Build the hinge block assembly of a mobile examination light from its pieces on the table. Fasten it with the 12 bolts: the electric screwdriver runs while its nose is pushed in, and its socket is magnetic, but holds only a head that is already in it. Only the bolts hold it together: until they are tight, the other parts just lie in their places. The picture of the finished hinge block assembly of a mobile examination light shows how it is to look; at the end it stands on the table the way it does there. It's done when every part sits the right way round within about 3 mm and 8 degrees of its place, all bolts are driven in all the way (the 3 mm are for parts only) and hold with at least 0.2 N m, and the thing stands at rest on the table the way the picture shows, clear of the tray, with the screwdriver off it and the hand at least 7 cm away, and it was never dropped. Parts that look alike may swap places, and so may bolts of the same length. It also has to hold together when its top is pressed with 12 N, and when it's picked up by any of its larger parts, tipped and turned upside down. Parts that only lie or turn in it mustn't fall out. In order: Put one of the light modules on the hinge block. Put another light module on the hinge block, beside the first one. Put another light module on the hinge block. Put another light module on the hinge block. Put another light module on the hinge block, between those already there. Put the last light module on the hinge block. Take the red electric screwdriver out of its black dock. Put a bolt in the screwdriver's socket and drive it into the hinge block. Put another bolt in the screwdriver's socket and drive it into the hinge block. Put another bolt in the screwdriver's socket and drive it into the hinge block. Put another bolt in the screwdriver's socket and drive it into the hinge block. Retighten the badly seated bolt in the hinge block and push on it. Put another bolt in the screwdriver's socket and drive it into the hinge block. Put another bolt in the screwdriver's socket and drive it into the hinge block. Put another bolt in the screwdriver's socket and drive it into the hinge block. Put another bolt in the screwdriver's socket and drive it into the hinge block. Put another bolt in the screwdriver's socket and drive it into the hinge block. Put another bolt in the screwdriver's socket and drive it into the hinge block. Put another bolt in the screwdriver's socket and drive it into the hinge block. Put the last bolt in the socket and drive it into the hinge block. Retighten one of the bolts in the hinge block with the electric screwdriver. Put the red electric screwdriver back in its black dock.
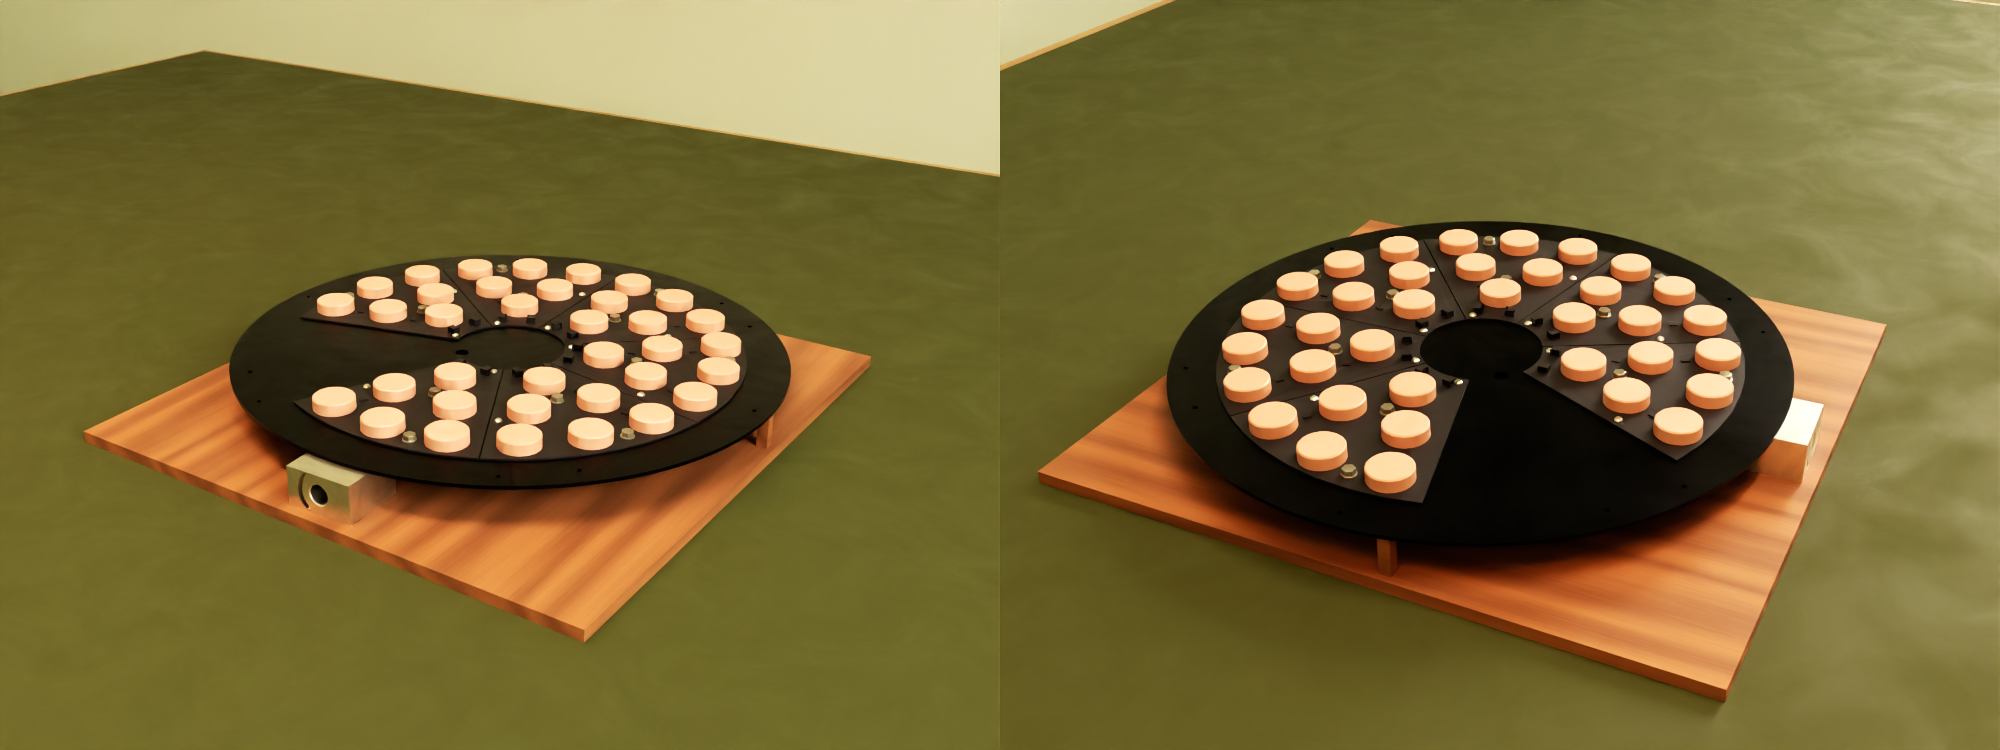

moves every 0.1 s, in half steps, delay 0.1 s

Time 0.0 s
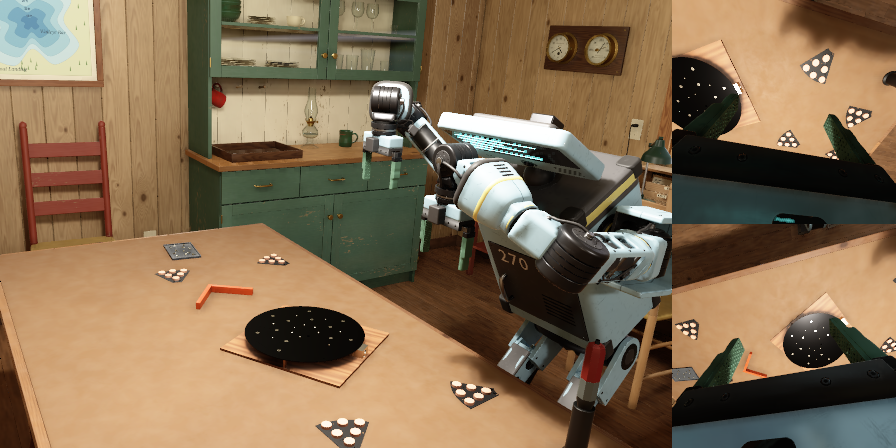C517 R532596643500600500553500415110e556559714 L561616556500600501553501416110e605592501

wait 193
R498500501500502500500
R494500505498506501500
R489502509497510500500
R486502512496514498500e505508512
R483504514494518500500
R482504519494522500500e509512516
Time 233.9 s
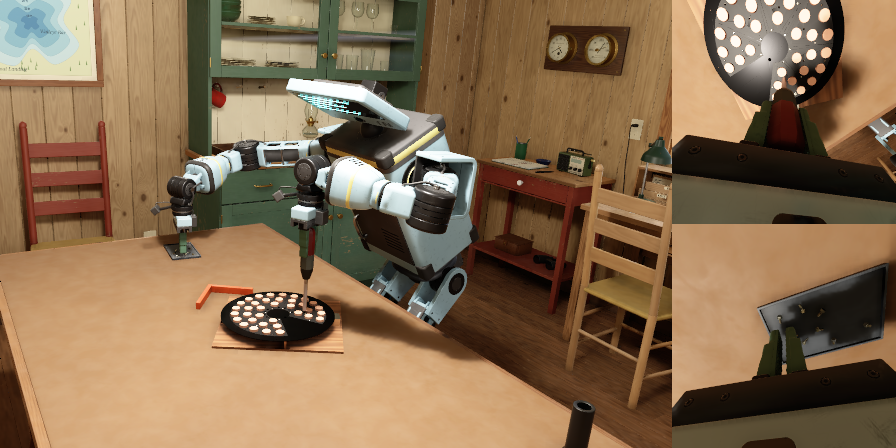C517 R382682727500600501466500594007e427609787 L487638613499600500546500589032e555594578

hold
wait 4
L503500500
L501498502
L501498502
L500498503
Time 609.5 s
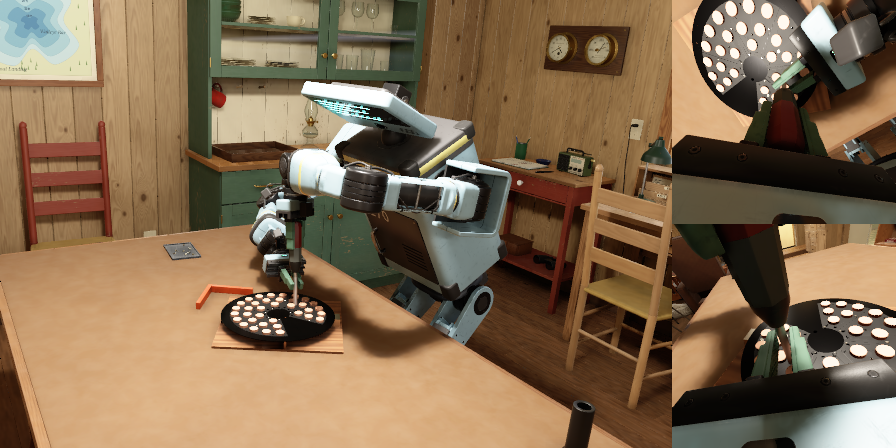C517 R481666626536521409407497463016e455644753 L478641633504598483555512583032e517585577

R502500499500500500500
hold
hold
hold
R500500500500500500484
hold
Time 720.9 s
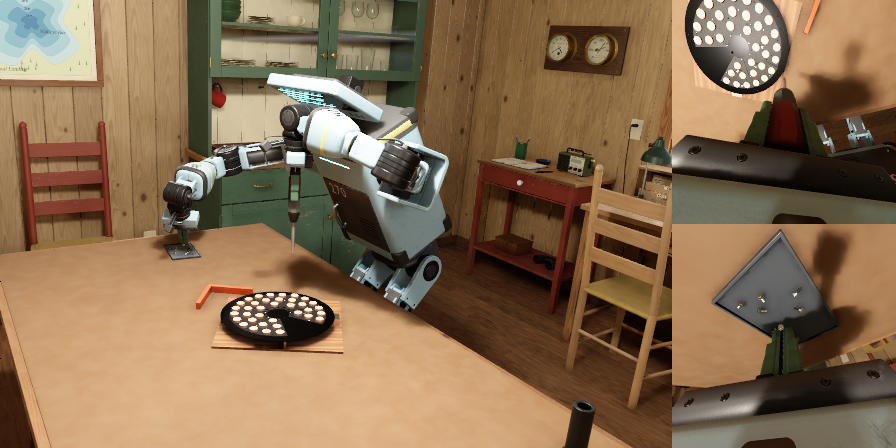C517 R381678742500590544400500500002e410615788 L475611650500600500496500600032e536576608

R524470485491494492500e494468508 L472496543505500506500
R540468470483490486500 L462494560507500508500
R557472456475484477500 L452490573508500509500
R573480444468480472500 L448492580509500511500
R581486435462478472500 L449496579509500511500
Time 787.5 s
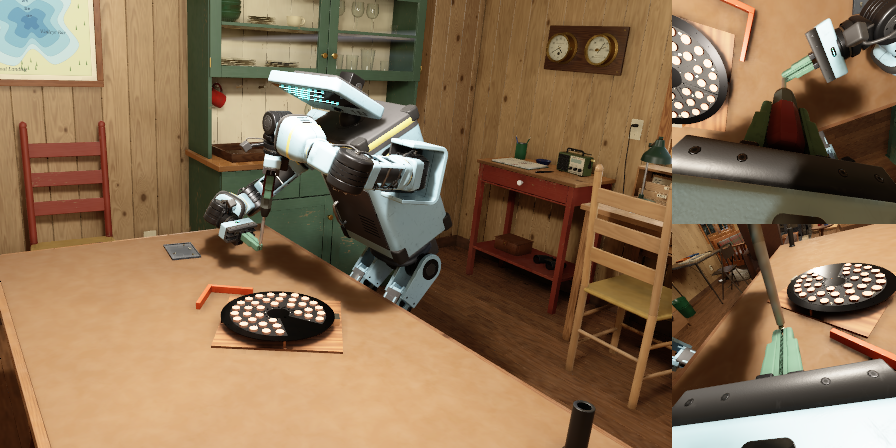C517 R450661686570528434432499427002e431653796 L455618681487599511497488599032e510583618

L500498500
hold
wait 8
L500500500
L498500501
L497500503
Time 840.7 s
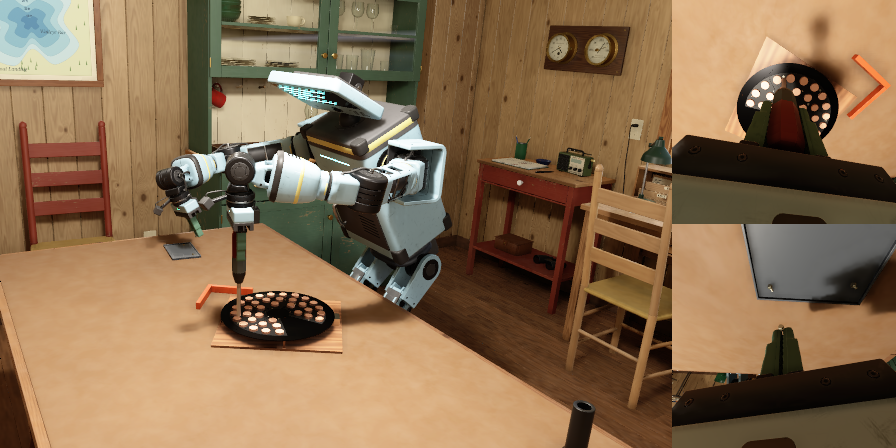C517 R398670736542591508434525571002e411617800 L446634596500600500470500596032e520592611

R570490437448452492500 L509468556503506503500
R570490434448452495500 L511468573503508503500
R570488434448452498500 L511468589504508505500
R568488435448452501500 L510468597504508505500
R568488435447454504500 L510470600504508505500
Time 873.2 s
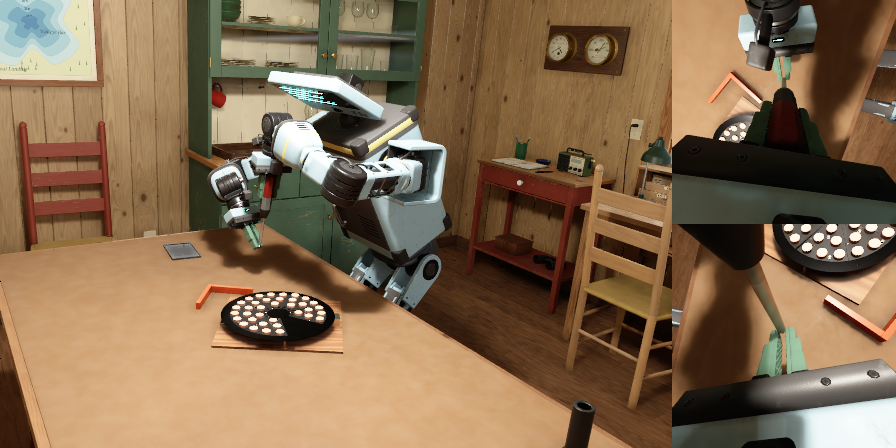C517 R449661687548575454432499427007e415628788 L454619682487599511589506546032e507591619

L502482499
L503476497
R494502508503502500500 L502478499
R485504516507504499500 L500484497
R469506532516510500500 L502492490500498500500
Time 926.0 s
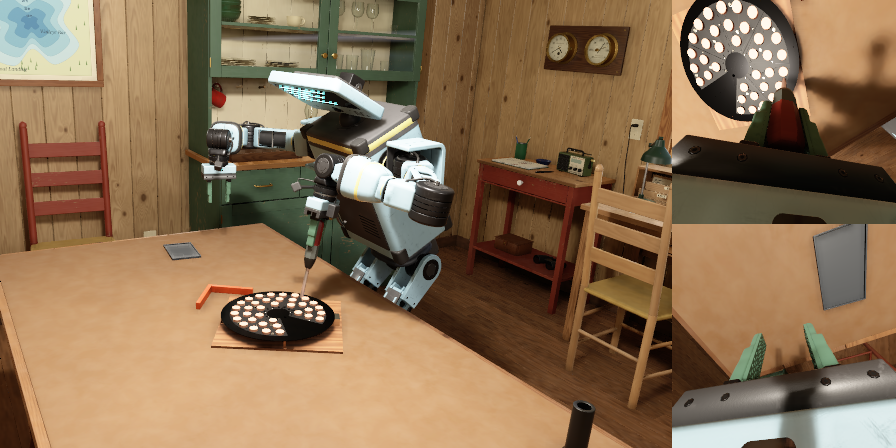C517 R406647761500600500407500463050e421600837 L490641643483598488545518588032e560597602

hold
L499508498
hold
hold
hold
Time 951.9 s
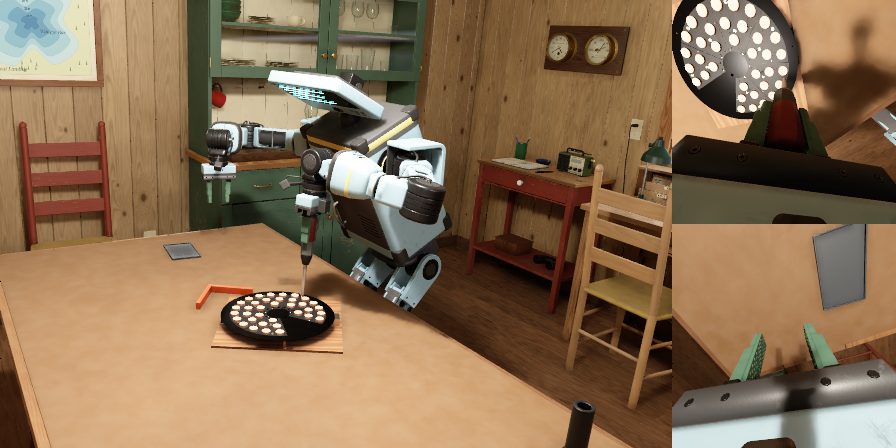C517 R406647761500600500407500463050e421600837 L487638641493600495546507588032e554595602

L501490492502500496500
L498494489503500495500
L498494486505500493500
L498496489505500493500
L501496492503500495500
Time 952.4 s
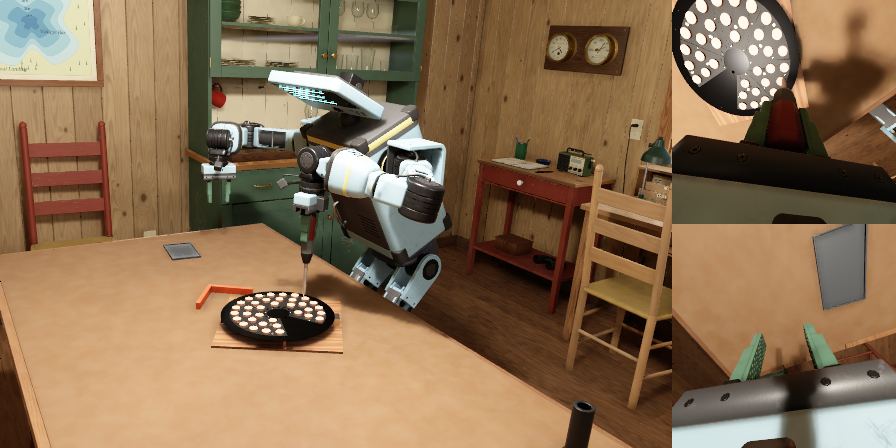C517 R406647761500600500407500463050e421600837 L487636638498600499546502589032e553595602

L502498496
hold
hold
hold
hold
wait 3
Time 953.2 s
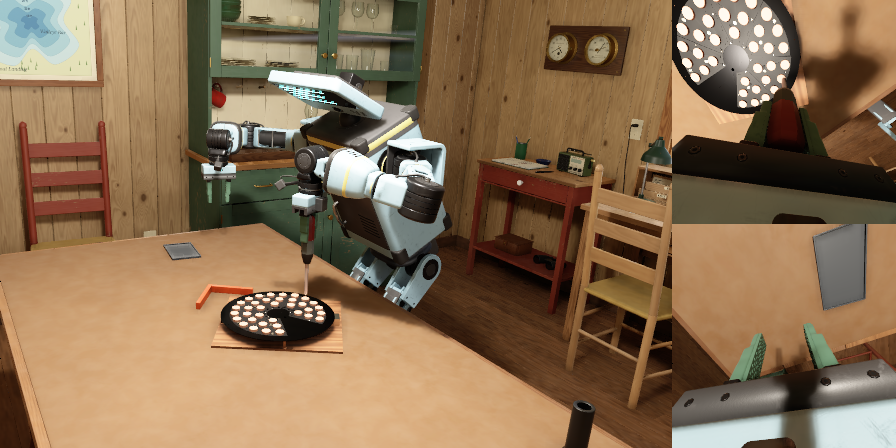C517 R406647761500600500407500463050e421600837 L487636637500600500546500589032e553595602

hold
hold
hold
hold
hold
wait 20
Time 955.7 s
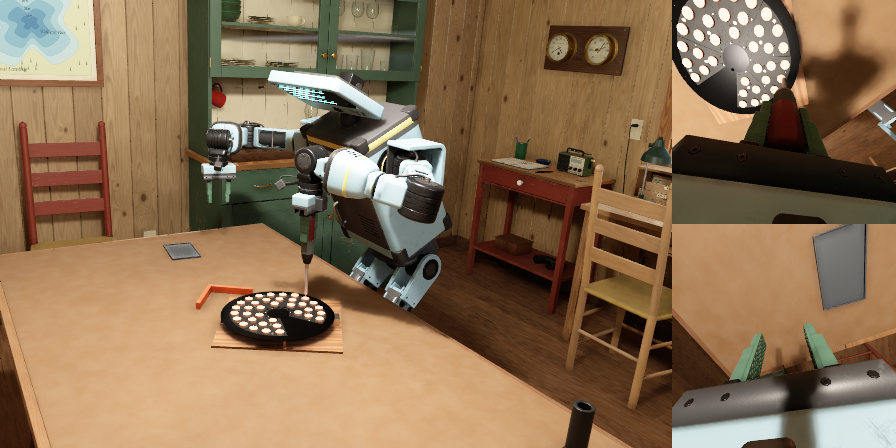C517 R406647761500600500407500463050e421600837 L487636637500600500546500589032e553595602

R503502495498498501503 L500496500
R509504486498492504500 L500494500
R517506474499482508492 L499490498
R528512457499474511500 L499486498
R537518439499464514486 L500484500
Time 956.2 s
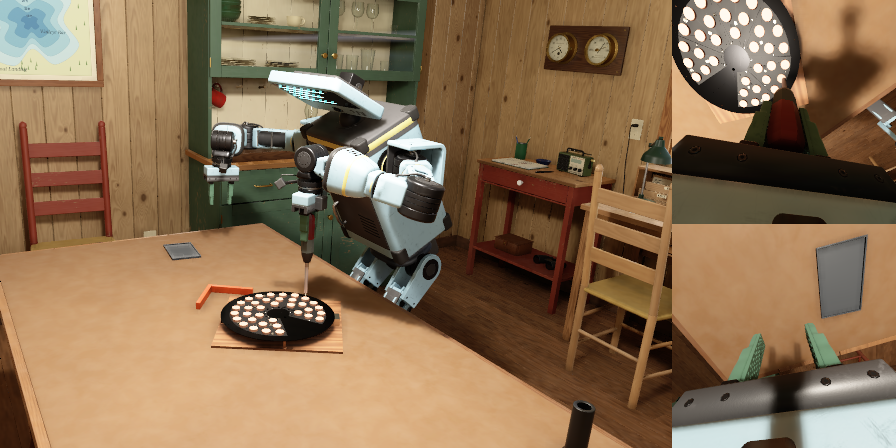C517 R410648755494600498413494452053e419601833 L486634637500600500546500589032e553594602

R543520428499456520500 L500480500
R549522423501454523481 L497478497
R551522421503452524500 L494478490
R549522420504452523489e474512400 L488480474
R551522418507452523500 L482482458
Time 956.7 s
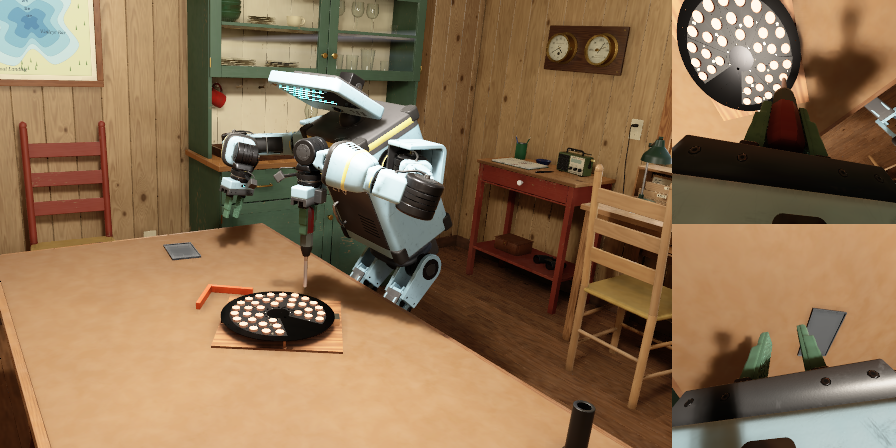C517 R422655734475597494445481419027e411606810 L485629634500600500546500589032e552593602

R551520418508454525494 L478484447
R551520418508454525500 L477486446500500500500
R551520421511454525495e505500378 L480490456e496492501
R552520423514456525500e513476375 L486492469
R549520423515458527494e524468373 L493494482
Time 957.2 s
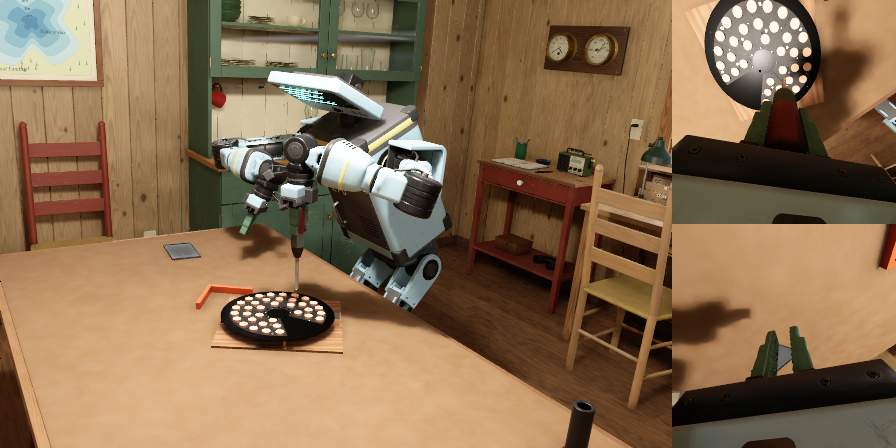C517 R436660711457590489489483402016e410606776 L479627622500600500546500589032e551591602

R549520420515458527500e537460369
R545520426517462525500
R540516436517466522500
R532510451512474516497
R521506469508484512500
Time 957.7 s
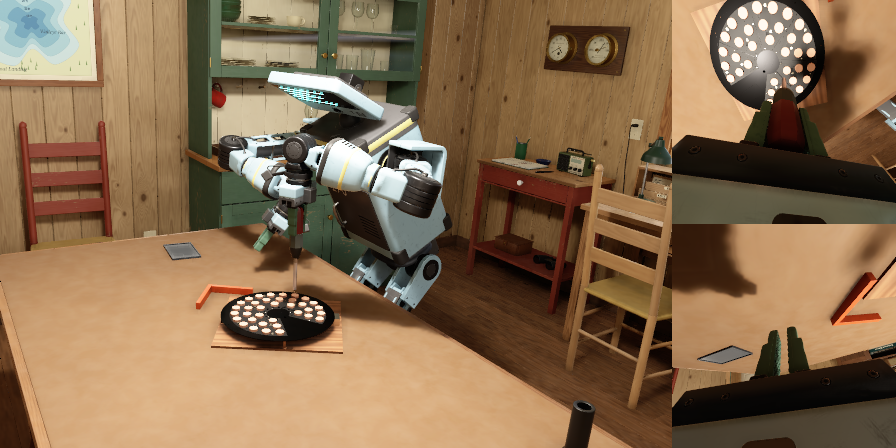C517 R448665693442580485525500403005e421600747 L479626621500600500547500589032e551592602

R512504484505492506500
R508502493501496502500 L500498500
hold
hold
hold
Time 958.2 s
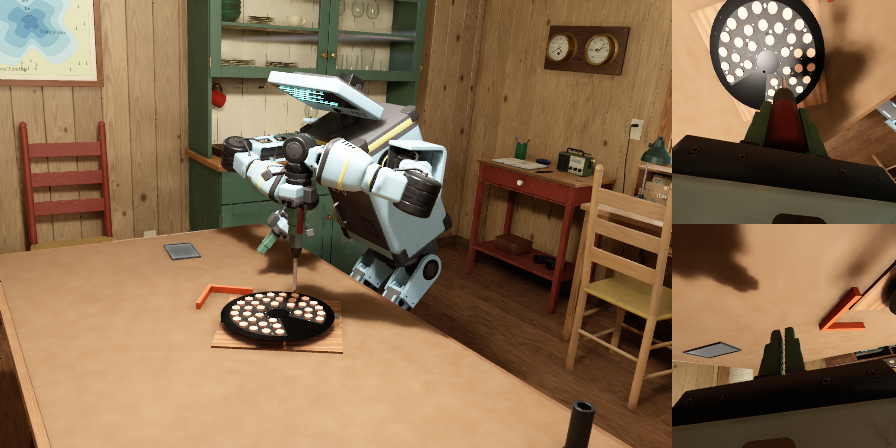C517 R449666690440579484529502404005e423600744 L479626621500600500547500589032e551592602

hold
B500503500
B501507500
B502512500
R500500497 B503516500
B503520500
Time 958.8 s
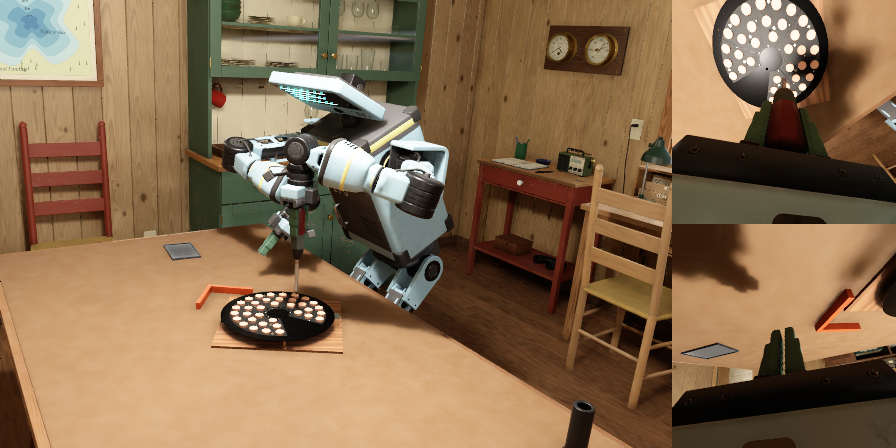C517 R451666686441579484529502404005e425600740 L481626617500600500546500589032e553592598

B503523500
B504526500
B504529500
B504532500
B505534500
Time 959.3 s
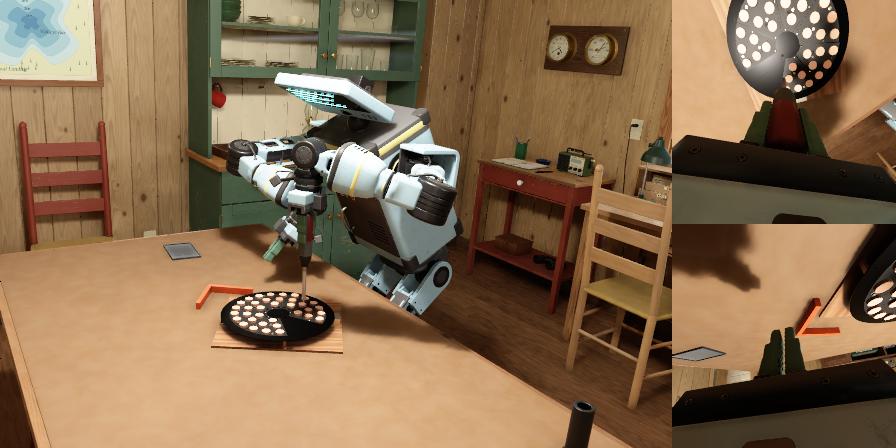C517 R457666672441579484529502404005e431600726 L487626603500600500546500589032e559592584

B506536500
B506537500
B505537500
B505537500
B505537500
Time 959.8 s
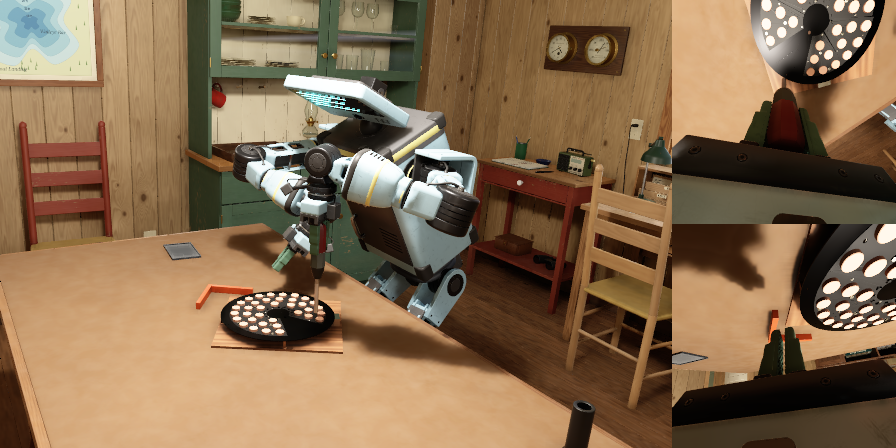C517 R466666653440579484529502404005e440600707 L496626584500600500546500589032e567592565

B505536500
B505534500
B505532500
B505529500
B504526499
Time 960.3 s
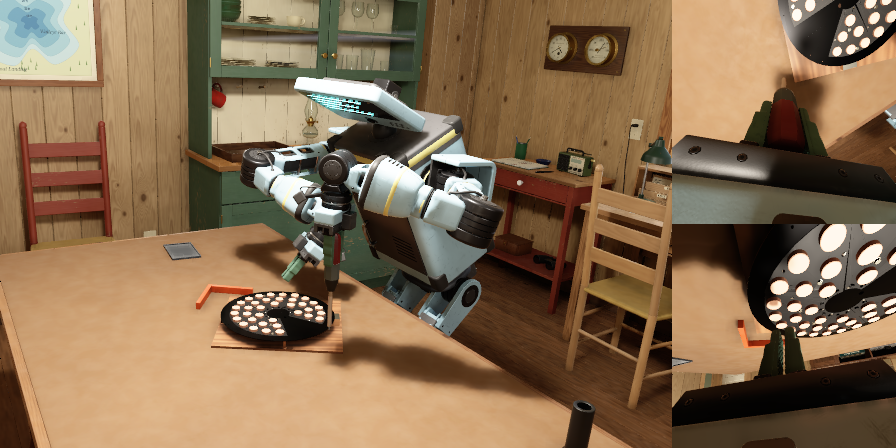C517 R473666636440579484529502404005e447600690 L503626567500600500546500589032e574592548

B503523500
B503520500
B502516500
B501512500
B501507500
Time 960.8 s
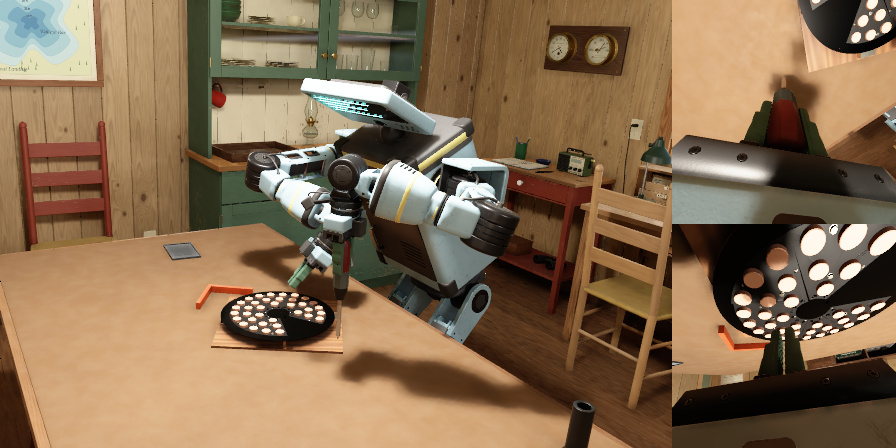C517 R477666627440579484529503404005e451600681 L507627557500600500547500589032e579592539

B501503500
hold
hold
hold
hold
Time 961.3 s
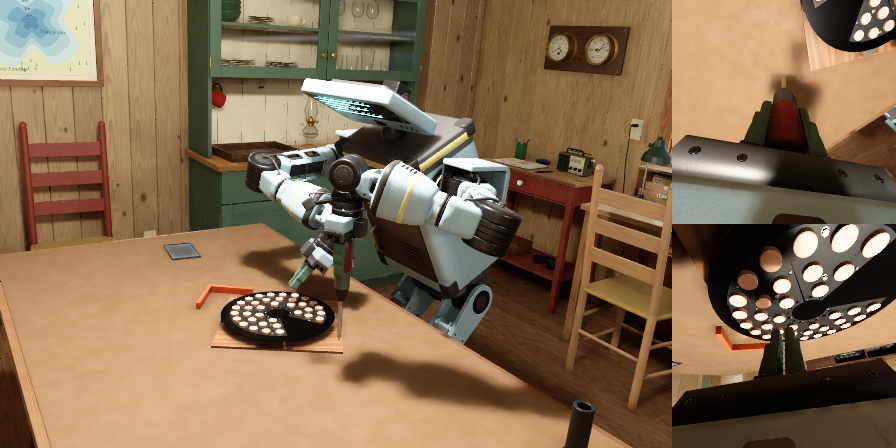C517 R477666626440579484529502404005e452600680 L507626557500600500547500589032e579592538

hold
hold
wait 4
R500502500
R500508500e503494495
R502516499e505486490
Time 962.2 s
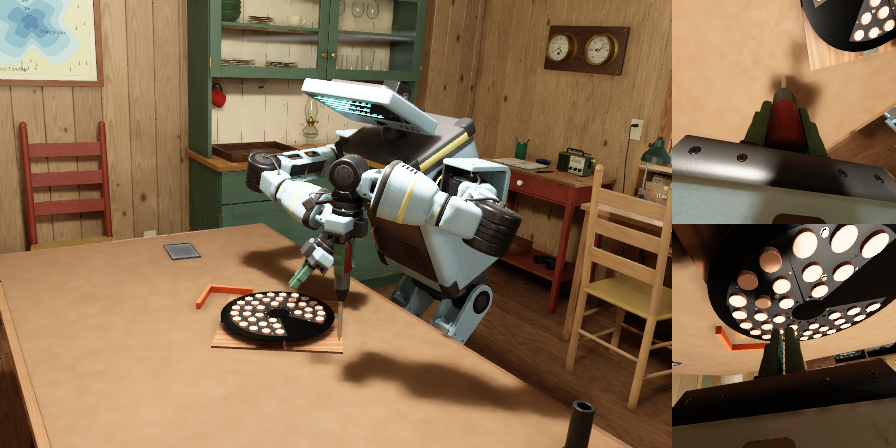C517 R477666626441579484529502404005e452600679 L507626557500600500547500589032e579592538

R502522499e508490491
R501522502
R501518502
R501514502
hold
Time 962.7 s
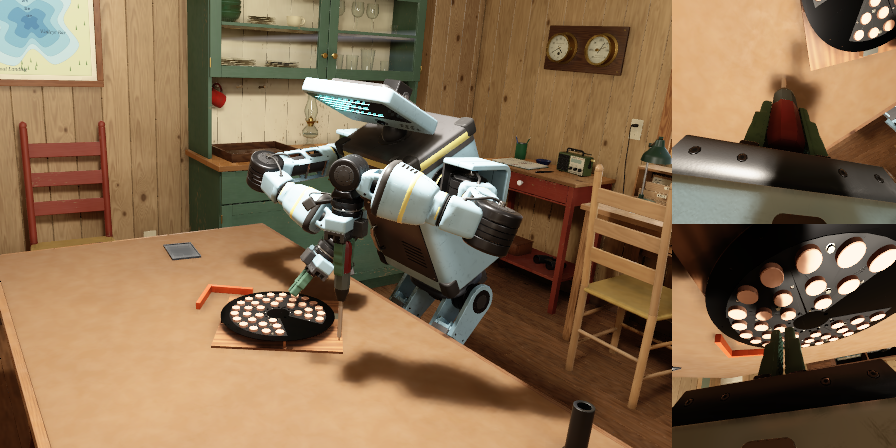C517 R478671626440579484529502404005e453600678 L507627557500600500547500588032e579591538

hold
R500500500
hold
hold
hold
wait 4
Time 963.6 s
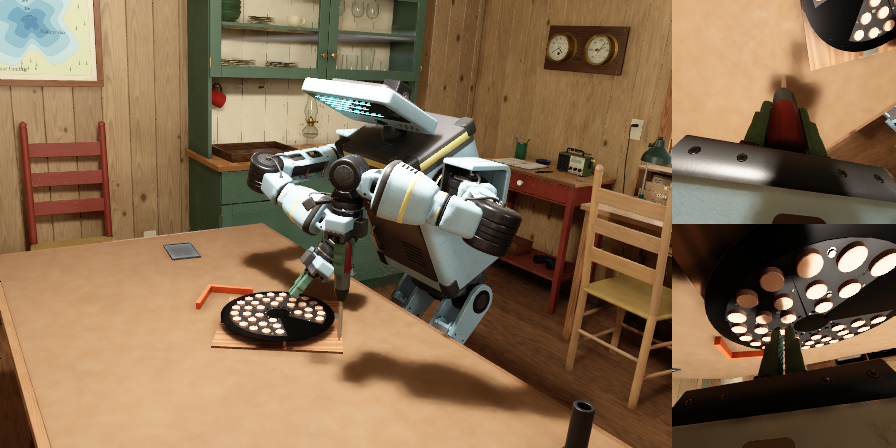C517 R478672626441579484529502404005e453600678 L507626557500600500547500589032e579591538

hold
hold
hold
hold
hold
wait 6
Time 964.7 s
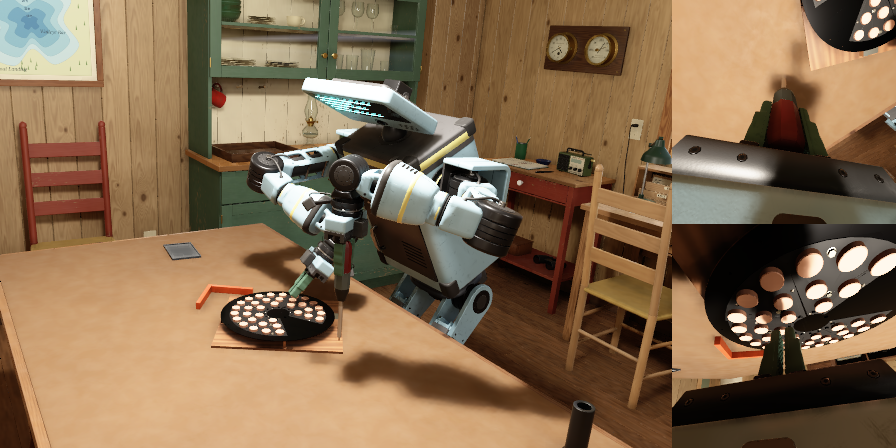C517 R478672626441579484529502404005e453600678 L507626557500600500547500589032e579591538

hold
hold
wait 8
R502504499
R503510500
R504514502
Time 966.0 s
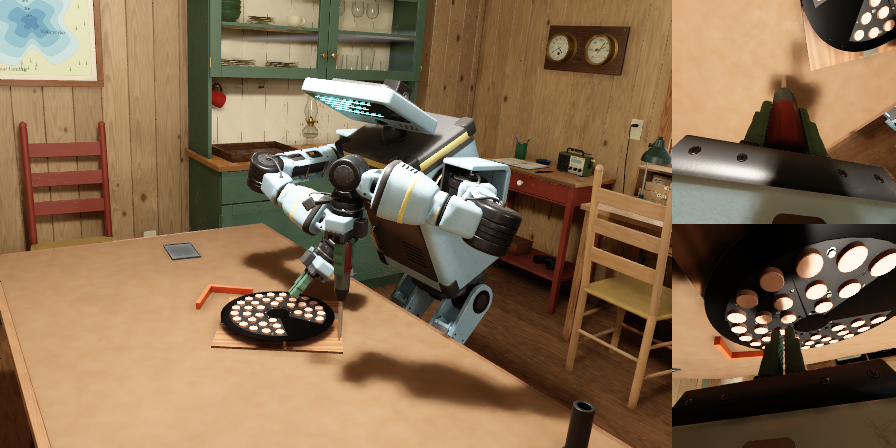C517 R478672626441579484529502404005e453601678 L507626557500600500547500589032e579591538

R503514503501498502500
R501510502
R501506502
hold
hold
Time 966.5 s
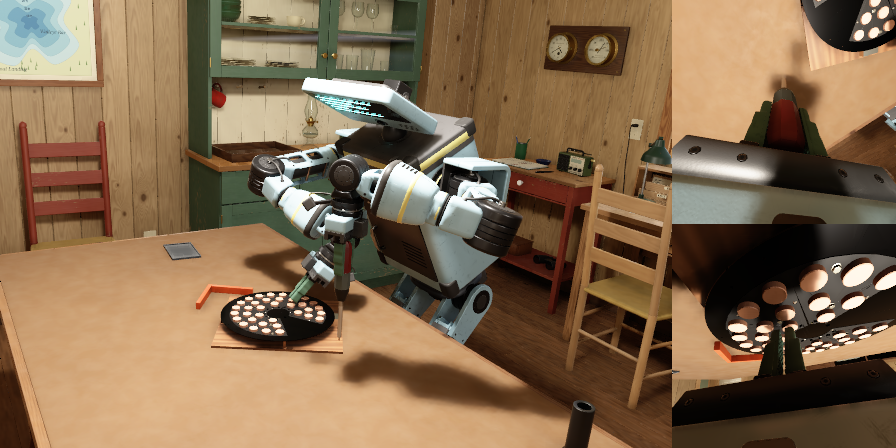C517 R478675626440579484529503404005e454602677 L507626557500600500547500589032e579591538

hold
hold
R500500500
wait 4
R500502500
R502506499
R502506499499500498500
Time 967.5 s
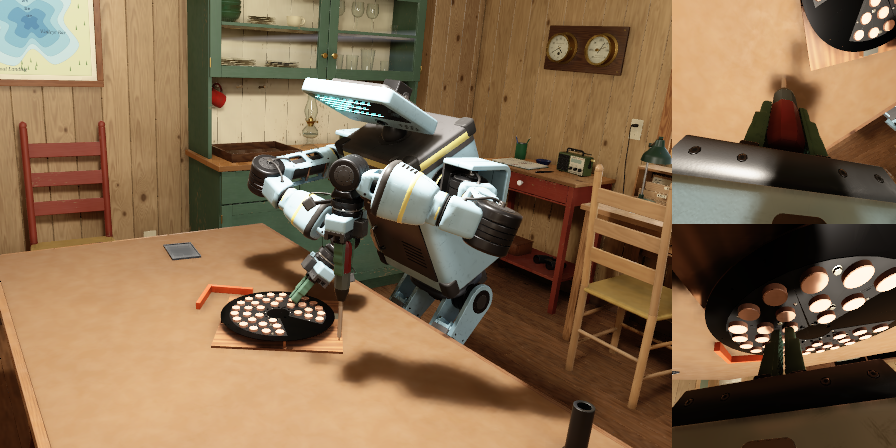C517 R478676626440579484529503404005e454603677 L507626557500600500547500589032e579591538

R500506500
R500506500
R500500500
hold
hold
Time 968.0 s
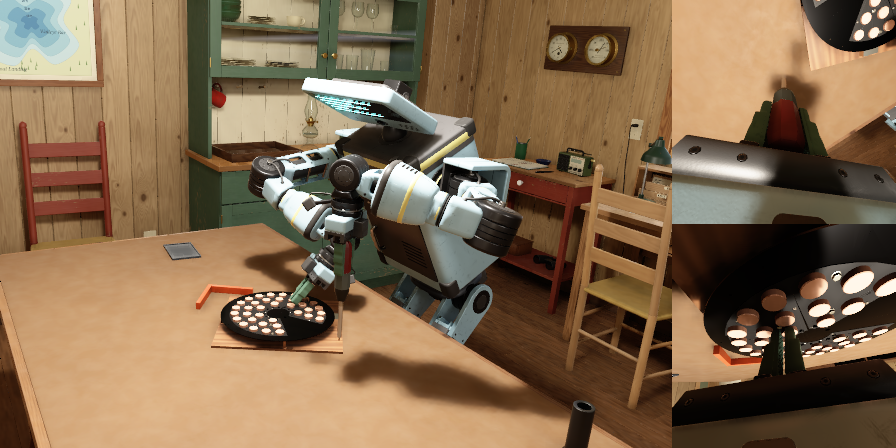C517 R479676626441579484529502404005e454603677 L507626557500600500547500589032e579591538

hold
hold
hold
hold
hold
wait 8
